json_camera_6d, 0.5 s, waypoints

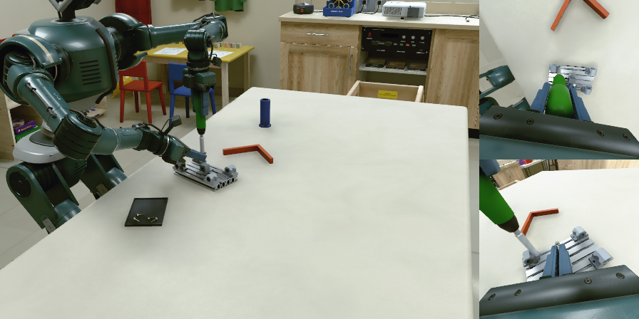R -116 -9 1567, 78 26 57, 48 34 -81, 3. L -119 -152 1582, 1 92 40, 62 30 -72, 36. Base. Camera 682, -1 -92 -39
{"right": {"position": [-0.116, -0.009, 1.567], "rotation": [0.401, -0.905, -0.142, 0.477, 0.338, -0.811], "gripper": 0.003}, "left": {"position": [-0.119, -0.152, 1.582], "rotation": [0.781, -0.258, 0.568, 0.624, 0.303, -0.721], "gripper": 0.036}, "base": [0.000, 0.000, 0.000]}

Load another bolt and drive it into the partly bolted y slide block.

{"right": {"position": [-0.112, 0.007, 1.576], "rotation": [0.403, -0.904, -0.143, 0.475, 0.340, -0.811], "gripper": 0.000}, "left": {"position": [-0.119, -0.152, 1.582], "rotation": [0.786, -0.257, 0.562, 0.617, 0.303, -0.726], "gripper": 0.026}, "base": [0.000, 0.000, 0.000]}
